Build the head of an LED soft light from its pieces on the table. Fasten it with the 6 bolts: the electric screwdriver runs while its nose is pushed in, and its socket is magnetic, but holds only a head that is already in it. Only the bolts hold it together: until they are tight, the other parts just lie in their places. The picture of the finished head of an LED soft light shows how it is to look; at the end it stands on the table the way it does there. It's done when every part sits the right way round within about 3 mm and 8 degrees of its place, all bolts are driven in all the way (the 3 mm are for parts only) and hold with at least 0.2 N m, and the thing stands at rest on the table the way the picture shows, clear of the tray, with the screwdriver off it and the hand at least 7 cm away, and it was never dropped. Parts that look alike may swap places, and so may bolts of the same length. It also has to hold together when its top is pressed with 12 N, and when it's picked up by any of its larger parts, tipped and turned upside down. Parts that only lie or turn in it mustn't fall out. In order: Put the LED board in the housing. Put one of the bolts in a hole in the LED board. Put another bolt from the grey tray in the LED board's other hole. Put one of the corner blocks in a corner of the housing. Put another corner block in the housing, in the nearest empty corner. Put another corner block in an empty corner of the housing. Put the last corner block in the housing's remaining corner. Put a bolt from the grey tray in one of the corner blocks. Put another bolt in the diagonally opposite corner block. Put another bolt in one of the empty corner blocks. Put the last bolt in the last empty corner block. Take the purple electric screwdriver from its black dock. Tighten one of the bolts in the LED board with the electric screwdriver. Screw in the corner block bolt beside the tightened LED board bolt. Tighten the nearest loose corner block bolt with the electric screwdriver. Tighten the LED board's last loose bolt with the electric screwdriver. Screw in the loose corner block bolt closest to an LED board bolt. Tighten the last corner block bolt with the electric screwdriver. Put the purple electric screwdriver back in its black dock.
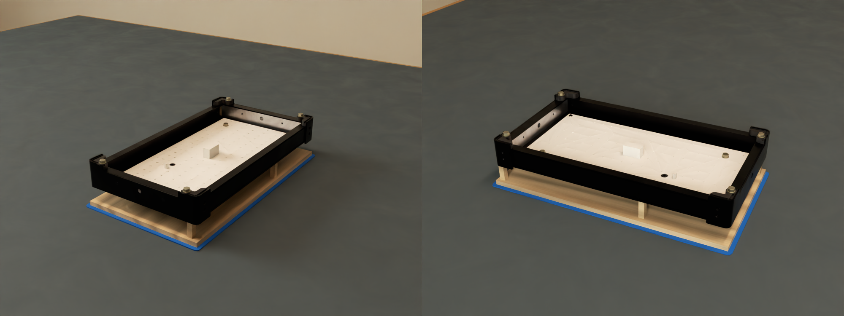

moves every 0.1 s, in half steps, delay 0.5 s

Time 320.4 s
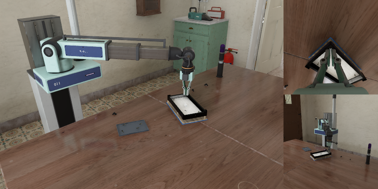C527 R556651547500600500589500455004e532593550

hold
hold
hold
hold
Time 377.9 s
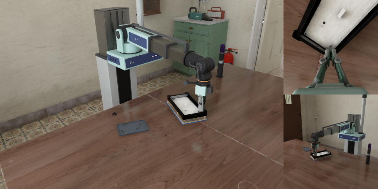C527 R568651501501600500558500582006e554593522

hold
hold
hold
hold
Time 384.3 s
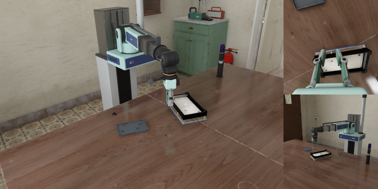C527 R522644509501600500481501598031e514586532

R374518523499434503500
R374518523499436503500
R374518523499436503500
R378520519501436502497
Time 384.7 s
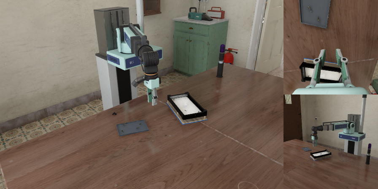C527 R500644512501600500445501583032e495587537

R386520513500438500500
R399520511500446500500
R411518509501454502500
R434522510501466502500
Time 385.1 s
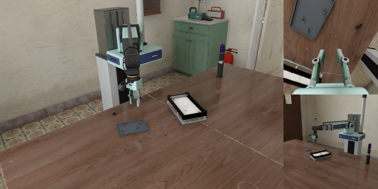C527 R477648516501600500417501556036e477589541

R460528508501480502500
R482526504
R495516503
hold
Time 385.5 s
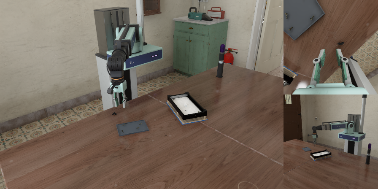C527 R459651519501600500403501525033e461592543

hold
hold
hold
hold
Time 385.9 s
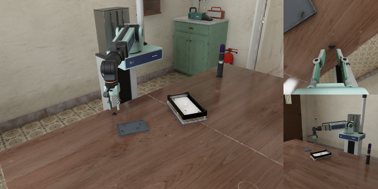C527 R453655520501600500401501516033e457595544

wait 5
R500500500500500500478
R502504508
R501510520498498501468
R501520526
R499528521
R499526507
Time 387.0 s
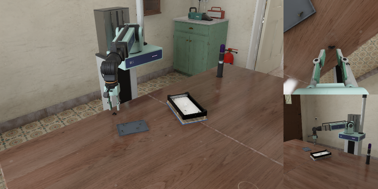C527 R453655520500600500401500517032e457595544

R497516495
R497506488
R497504488500500500514
R497502490500500500512
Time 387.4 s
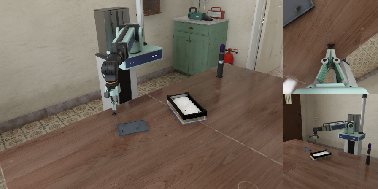C527 R454658523500600499401500516000e458598548

R497500490500500500536
R498498492
hold
hold
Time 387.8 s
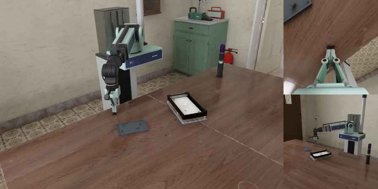C527 R453660522500600500401500516008e457599547

hold
hold
hold
hold
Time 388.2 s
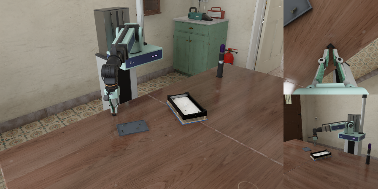C527 R453660521500600500401500516030e457599545

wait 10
R499502498
R498504496500504500500
R499508494500506500503
R499512494500508500503
R499512494500508500503
R499512494502506499503
R500508496502504499495
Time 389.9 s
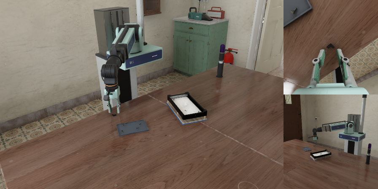C527 R453660520500600500401500516036e457600545

R499506498
R500504500
R500504500
R500500500
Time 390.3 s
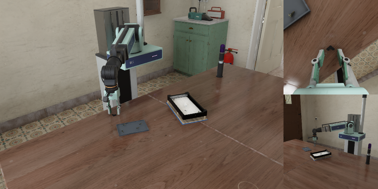C527 R452662519500600500402500520039e457601544

hold
hold
hold
hold
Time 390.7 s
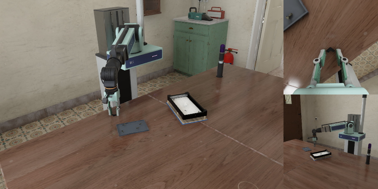C527 R452663519500600500402500522033e456602543

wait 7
R500498500
R500498500500500500466
hold
hold
hold
hold
hold
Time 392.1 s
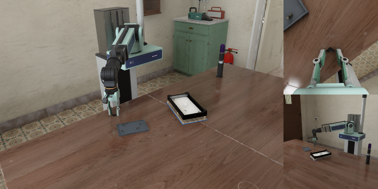C527 R452663519500600500402500521033e456602543

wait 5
R500494500
R500480500
R508462498
R530450492500502500500
R555448485500504500500
R583454478500506500500
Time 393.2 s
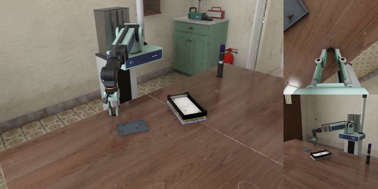C527 R452663519500600500402500521025e456601543

R601462476500508500500
R610466476500510500500
R613468477499510498500
R612470475499508498500
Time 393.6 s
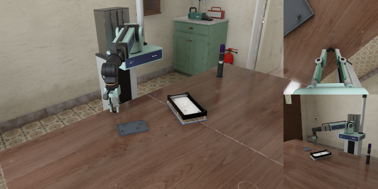C527 R456655518500600500403500522025e460595542

R613472472499508498500
R615474471500508500500
R616476473500510500500
R616480473499510498500
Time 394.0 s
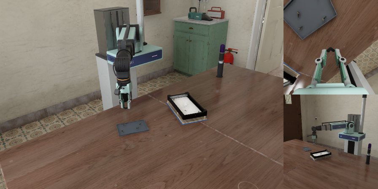C527 R475649514500600500404500528025e475590538

R616484473499510498500
R617490470499508498500
R620496469502508499500
R621500466502508499500
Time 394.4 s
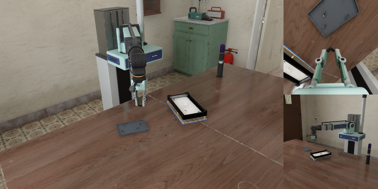C527 R495644509499600500405499533025e492586533

R621502466499510498500
R613502468499508498500
R603504470499508498500
R586504476500506500500
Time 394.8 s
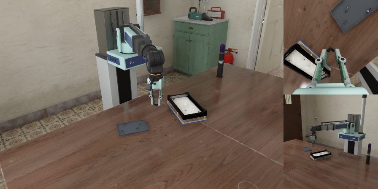C527 R515642504500600500407500538025e509584528

R569506482500506500500
R544512490
R523518493
hold
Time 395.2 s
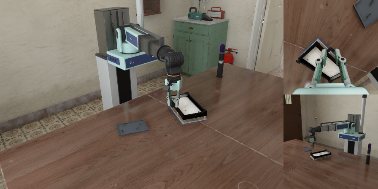C527 R535642498500600500410500543025e526585521

hold
hold
hold
hold
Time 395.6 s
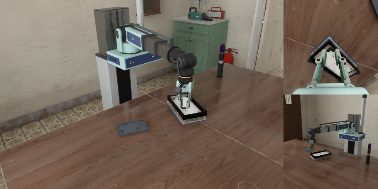C527 R545644495500600500411500545025e535586518

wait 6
R501504502500502500500
R501508502500504500500
R501512502500506500500
R503514501500506500500
R502514499500506500500
R502512499500506500500
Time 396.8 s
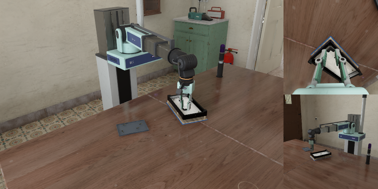C527 R545645495500600500411500545025e535587518

R500512500500506500500
R501512502
R501514502500504500500
R500512500
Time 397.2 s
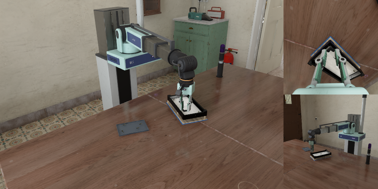C527 R546647495500600500412500548025e535589518

R497510499
R497508499
R500508500
hold
